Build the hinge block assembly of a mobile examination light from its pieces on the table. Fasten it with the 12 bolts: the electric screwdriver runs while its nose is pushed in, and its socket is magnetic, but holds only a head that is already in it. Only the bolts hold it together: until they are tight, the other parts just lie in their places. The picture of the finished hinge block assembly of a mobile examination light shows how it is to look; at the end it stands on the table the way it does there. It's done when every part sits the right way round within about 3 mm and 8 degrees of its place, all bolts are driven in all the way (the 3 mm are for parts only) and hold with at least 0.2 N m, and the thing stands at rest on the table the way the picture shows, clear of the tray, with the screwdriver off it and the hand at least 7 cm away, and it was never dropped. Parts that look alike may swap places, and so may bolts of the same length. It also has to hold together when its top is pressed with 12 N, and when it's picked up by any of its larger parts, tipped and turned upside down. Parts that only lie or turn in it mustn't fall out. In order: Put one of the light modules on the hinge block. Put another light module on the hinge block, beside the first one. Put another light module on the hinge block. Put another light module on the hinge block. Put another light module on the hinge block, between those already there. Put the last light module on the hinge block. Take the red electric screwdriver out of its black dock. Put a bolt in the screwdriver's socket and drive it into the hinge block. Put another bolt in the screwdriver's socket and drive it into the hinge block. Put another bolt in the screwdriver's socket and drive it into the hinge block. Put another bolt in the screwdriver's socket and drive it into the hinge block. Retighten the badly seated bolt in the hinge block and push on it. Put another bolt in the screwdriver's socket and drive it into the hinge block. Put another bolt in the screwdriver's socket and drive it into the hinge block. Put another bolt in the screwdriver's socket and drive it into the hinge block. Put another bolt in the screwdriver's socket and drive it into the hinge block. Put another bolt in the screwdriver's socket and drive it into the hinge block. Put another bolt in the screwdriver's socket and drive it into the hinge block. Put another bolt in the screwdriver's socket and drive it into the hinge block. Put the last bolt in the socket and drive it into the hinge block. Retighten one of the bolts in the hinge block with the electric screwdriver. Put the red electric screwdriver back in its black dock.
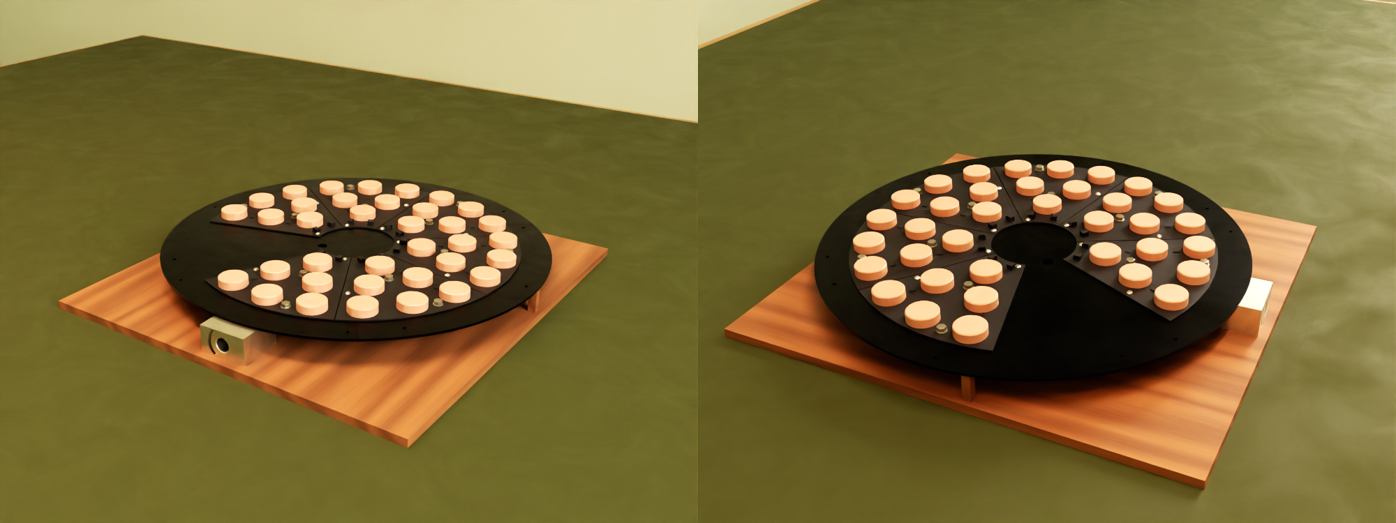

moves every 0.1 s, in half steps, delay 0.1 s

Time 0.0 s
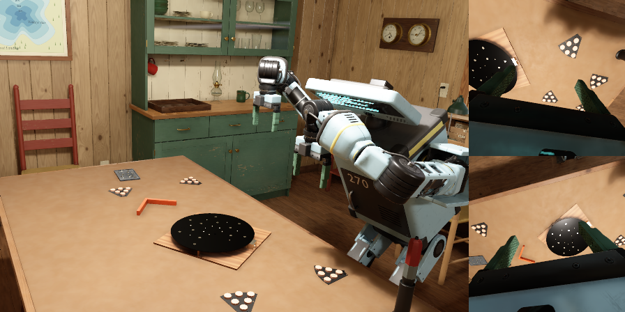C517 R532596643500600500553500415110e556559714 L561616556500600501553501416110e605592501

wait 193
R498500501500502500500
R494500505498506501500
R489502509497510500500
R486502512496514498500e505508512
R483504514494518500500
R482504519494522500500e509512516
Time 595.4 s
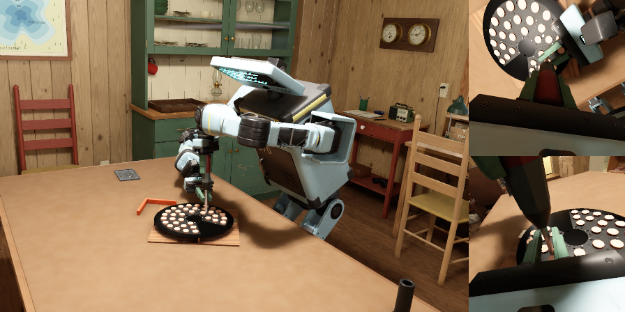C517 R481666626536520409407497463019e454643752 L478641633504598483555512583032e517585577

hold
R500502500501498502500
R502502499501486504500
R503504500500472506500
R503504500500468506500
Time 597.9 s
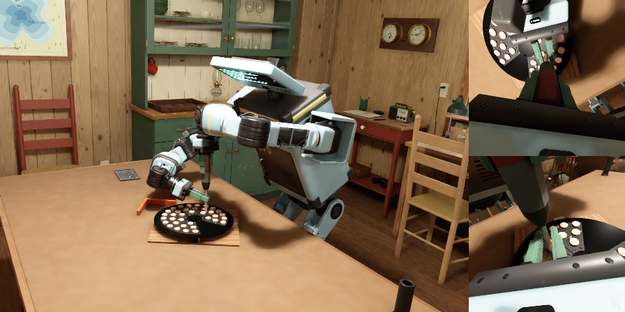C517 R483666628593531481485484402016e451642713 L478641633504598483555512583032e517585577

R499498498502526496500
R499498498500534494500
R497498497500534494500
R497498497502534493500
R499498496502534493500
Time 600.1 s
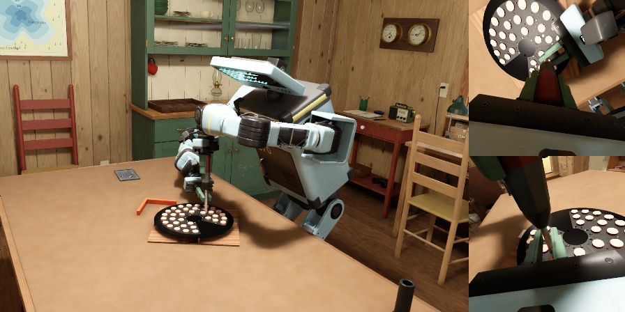C517 R481666626536521409407498463016e454642752 L478641633504598483555512583032e517585577

hold
hold
hold
hold
R500502500500490503500
R503504500498476504500
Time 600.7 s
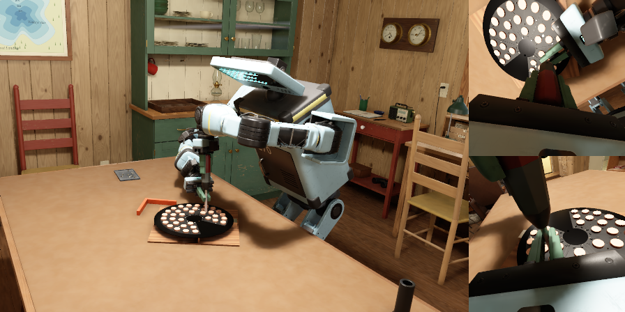C517 R481666626539521410408497460009e455644752 L478641633504598483555512583032e517585577

R503504500498470507500
R503504500498468507500
R503504500498466507500
R503504500498466507500
R503504500498466507500
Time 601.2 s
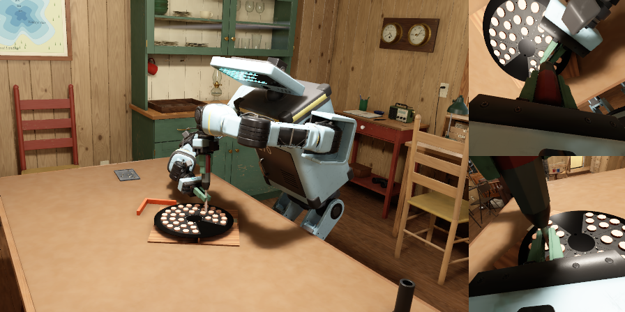C517 R482666627563522426425492434009e455648744 L478641633504598483555512583032e517585577

R503504500499466508500
R503504500499468508500
R503504500498468507500
R501504502498466507500
R501504502499466508500
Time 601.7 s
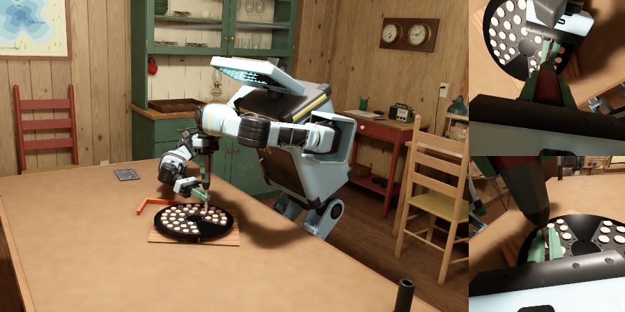C517 R482666628582525449450487414009e453646731 L478641633504598483555512583032e517585577

R501504502499466508500
R501504502498468507500
R501504502498468507500
R501504502499466508500
R501504502500474506500
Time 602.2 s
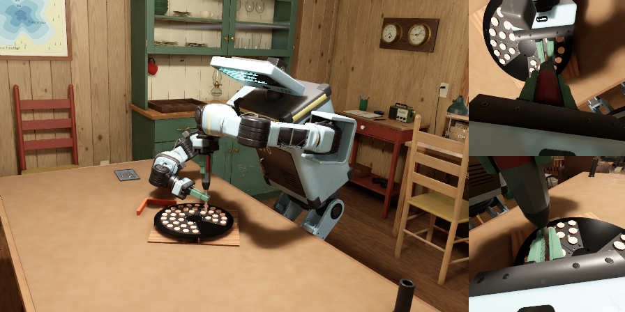C517 R483666629593530477481484403009e451643715 L478641633504598483555512583032e517585577

R500504500500490503514
R500504500500498503507
hold
R500500497
hold
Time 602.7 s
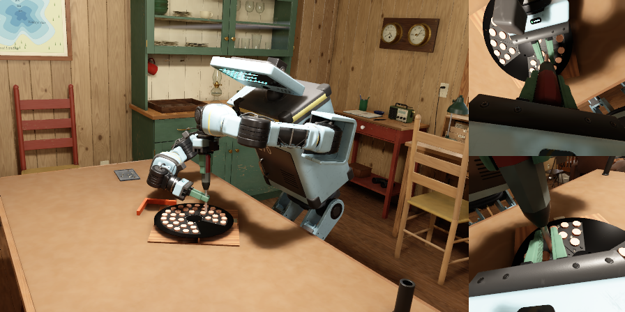C517 R483666629593531482486484402016e451642713 L478641633504598483555512583032e517585577

R499500498502510499500
R499498498502524496500
R499498498500532494500e497510558
R499498498502534493500
R499500496502534493500
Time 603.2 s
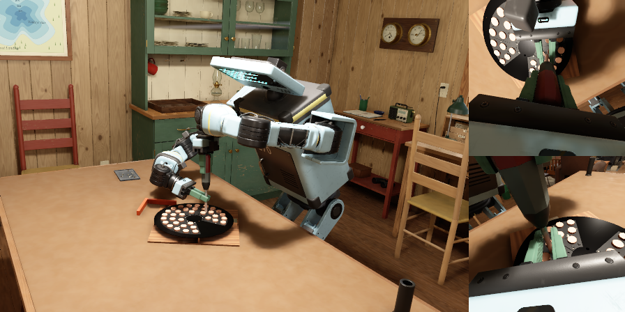C517 R482666628588528463465486407016e451644724 L478641633504598483555512583032e517585577

R499500496500534494500
R497500497500534494500
R497500497502534493500
R497500497502534493500
R497500497500534494500
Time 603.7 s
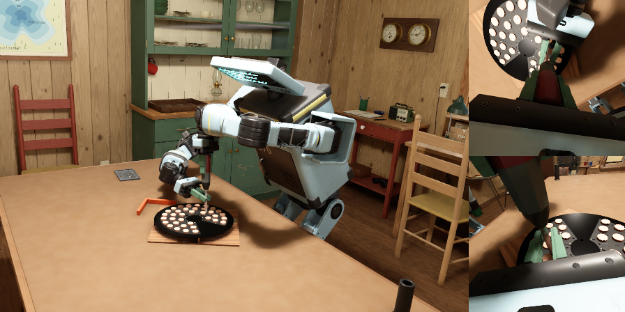C517 R482666627573524436437490423016e454647738 L478641633504598483555512583032e517585577

R497500497500532494500
R497500497502534493500
R499500498503534495500
R497500500502534496500
R496500498500534494500e498486531
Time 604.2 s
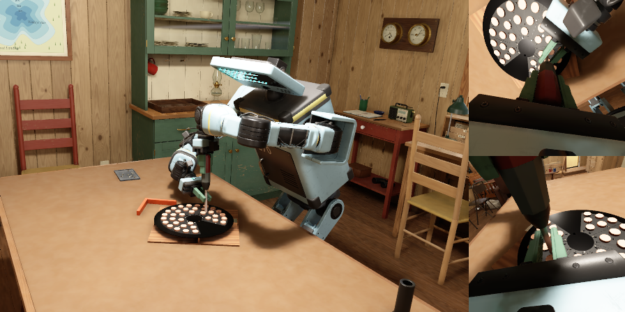C517 R481666626550522416415494447016e456647749 L478641633504598483555512583032e517585577

R496502498500532494500
R497500500502524496500
hold
hold
hold
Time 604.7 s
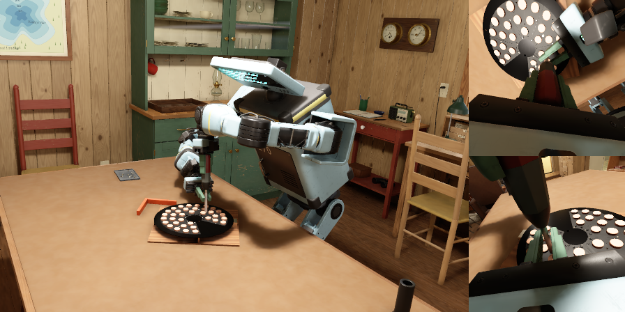C517 R481666626536521409407497462016e454643752 L478641633504598483555512583032e517585577

hold
hold
hold
R500500500500500500484
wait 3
R499500498498498501500
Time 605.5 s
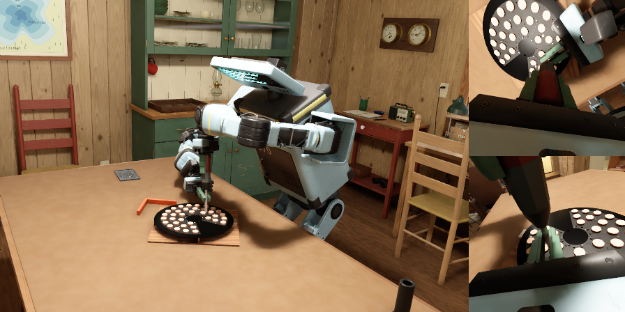C517 R481666626536521409407498462009e454643752 L478641633504598483555512583032e517585577

R502502499498486504500
R502504499498472504500
R502504499498466507500
R502504499498468507500
R503504500498468507500
